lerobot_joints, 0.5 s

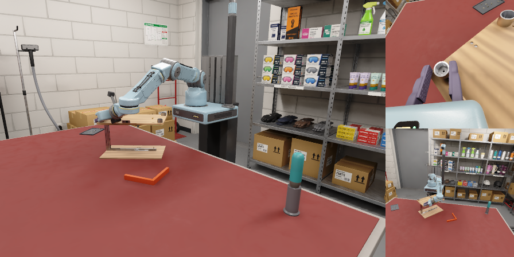R joints -28 75 -15 49 -79 92 -88, 745 95 190, 23 -88 -42, -97 -25 0, 32. Torso joints 588. Base. Camera 1219 1221 450, -66 -71 -26, -73 68 1
{"j1.pos": -27.8, "j2.pos": 74.5, "j3.pos": -14.7, "j4.pos": 49.2, "j5.pos": -78.9, "j6.pos": 91.8, "j7.pos": -87.8, "grip.pos": 45, "t1.pos": 587.7, "forward.pos": 0.0, "left.pos": 0.0, "turn_left.pos": 0.0}

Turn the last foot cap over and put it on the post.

{"j1.pos": -28.3, "j2.pos": 71.9, "j3.pos": -15.4, "j4.pos": 51.5, "j5.pos": -79.0, "j6.pos": 91.7, "j7.pos": -88.1, "grip.pos": 49, "t1.pos": 587.7, "forward.pos": 0.0, "left.pos": 0.2, "turn_left.pos": 0.0}
